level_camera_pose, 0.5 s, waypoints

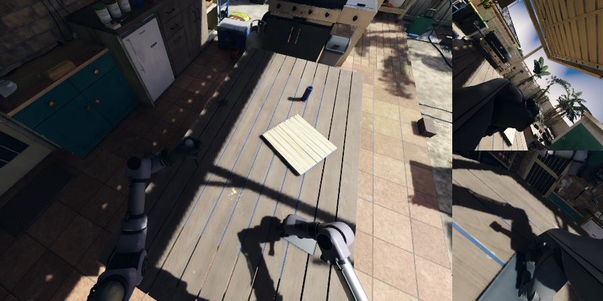R 270 804 48, -1 100 0, -94 -1 35, 8, tips 15 31 108, 22 63 109, 5 44 74, -11 40 66, -27 38 59. L -75 503 288, 93 -12 -35, -34 8 -94, 0, tips 35 -63 103, 21 -37 69, 5 -36 68, -11 -32 63, -26 -33 57. Base. Head 0 60. Camera 1568, 0 87 50, 100 0 0
R568701262499600500406499535008t500500500i500500500m500500500r500500500l500500500 L481626322593488465466508406000t500500500i500500500m500500500r500500500l500500500 B500500500 E500500

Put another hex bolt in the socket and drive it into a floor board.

R569701261499600500406499535008l500500499 L481626322593489465466508406000t499498499i497492487m504492490r502488493l502491492
